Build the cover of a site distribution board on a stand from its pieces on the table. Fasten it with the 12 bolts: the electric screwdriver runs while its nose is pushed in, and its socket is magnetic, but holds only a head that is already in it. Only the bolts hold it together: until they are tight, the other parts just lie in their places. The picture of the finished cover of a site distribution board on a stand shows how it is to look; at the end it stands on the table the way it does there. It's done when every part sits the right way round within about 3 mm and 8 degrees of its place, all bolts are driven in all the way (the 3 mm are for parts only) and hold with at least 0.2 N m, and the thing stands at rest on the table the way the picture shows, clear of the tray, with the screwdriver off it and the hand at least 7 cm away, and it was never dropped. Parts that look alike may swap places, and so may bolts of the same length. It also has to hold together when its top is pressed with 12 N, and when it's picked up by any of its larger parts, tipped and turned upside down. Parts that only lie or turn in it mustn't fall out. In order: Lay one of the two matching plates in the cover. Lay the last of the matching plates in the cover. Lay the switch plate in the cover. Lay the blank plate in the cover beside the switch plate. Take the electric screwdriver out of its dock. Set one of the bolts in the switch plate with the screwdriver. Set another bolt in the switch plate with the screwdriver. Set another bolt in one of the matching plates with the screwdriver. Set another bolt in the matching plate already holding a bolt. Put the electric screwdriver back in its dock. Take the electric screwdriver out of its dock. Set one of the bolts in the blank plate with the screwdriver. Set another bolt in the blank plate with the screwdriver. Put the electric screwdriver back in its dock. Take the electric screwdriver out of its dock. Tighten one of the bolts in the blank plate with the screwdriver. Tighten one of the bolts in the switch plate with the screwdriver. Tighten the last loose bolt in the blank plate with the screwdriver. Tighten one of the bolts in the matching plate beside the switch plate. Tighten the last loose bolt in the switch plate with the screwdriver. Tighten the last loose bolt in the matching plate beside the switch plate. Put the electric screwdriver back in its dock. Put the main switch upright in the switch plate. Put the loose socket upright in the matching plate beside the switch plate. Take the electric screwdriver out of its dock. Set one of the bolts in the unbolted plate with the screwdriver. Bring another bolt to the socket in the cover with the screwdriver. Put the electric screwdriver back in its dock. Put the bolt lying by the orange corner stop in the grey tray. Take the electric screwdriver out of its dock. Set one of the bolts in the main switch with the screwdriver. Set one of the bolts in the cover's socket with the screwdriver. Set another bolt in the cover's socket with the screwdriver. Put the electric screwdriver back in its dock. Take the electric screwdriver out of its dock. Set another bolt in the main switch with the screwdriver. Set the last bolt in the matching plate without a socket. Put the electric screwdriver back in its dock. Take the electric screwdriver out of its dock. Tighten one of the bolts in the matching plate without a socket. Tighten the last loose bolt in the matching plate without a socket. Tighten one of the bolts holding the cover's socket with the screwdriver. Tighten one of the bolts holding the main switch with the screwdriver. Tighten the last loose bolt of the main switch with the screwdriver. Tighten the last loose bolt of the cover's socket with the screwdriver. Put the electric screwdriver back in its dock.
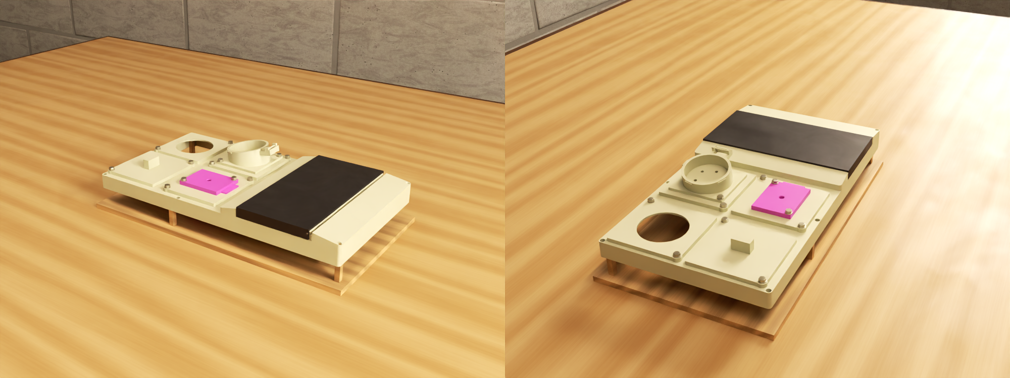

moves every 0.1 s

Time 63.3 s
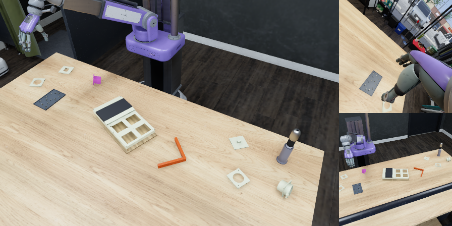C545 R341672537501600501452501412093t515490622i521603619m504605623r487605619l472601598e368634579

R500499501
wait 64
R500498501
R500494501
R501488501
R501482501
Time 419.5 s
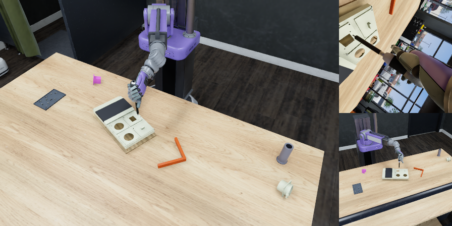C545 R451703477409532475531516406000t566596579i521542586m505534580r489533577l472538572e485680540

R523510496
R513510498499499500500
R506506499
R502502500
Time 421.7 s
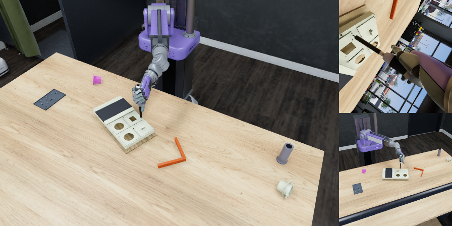C545 R454707477409531473532515407000t566596579i521542586m505534580r489533577l472538572e489685541

R500501501
R500501501
hold
hold
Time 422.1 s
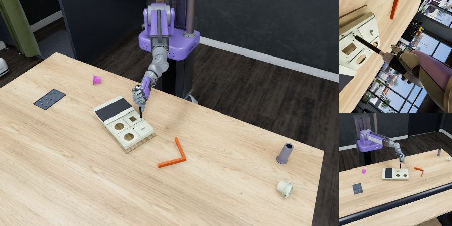C545 R454708477409531473532515407000t566596579i521542586m505534580r489533577l472538572e489685541

R500499501
R500500501
hold
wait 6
R499497501
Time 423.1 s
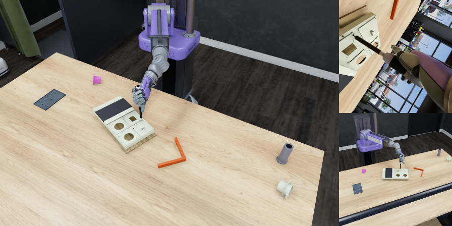C545 R454708477409531473532515407000t566595579i521542586m505534580r489533577l472538572e489685541

R500497501
R502497501
R503498501
R501499501
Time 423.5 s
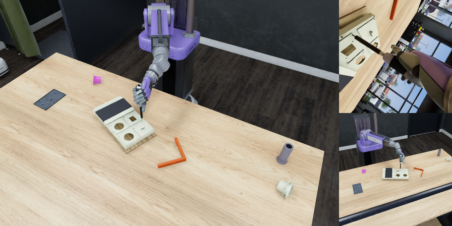C545 R455707477409531473532515407000t566595579i521542586m505534580r489533577l472538572e489685541

R500500501
hold
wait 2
R499499502
hold
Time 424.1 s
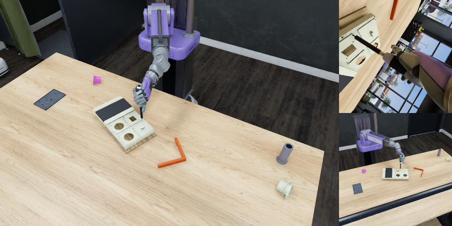C545 R455708477409531473532515407000t566595579i521542586m505534580r489533577l472538572e489685541

R500499501
hold
hold
hold
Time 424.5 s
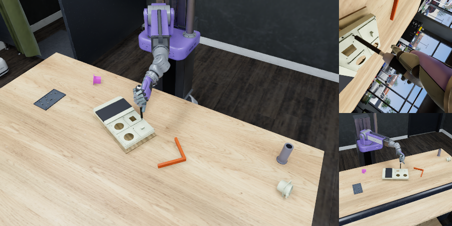C545 R455708477409530473532515407000t566595579i521542586m505534580r489533577l472538572e489686541

hold
R499499502
hold
hold
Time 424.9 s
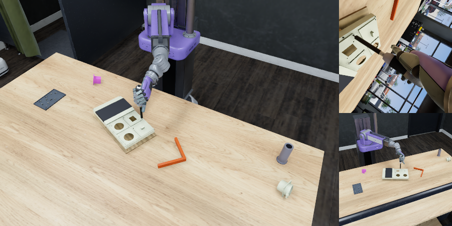C545 R455708477409531473532515407000t566595579i521542586m505534580r489533577l472538572e489686541

hold
hold
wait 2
R500499500
hold
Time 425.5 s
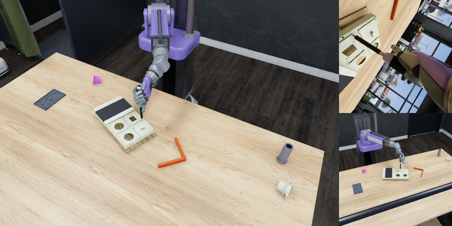C545 R455708477409531473532515407000t566595579i521542586m505534580r489533577l472538572e489686541

R500500501
hold
R500500501
hold
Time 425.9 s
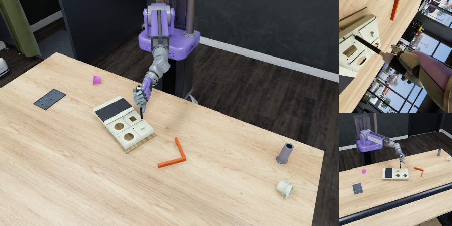C545 R455709477409530473532515407000t566595579i521542586m505534580r489533577l472538572e489686541

hold
hold
R499499501
hold
R499500501
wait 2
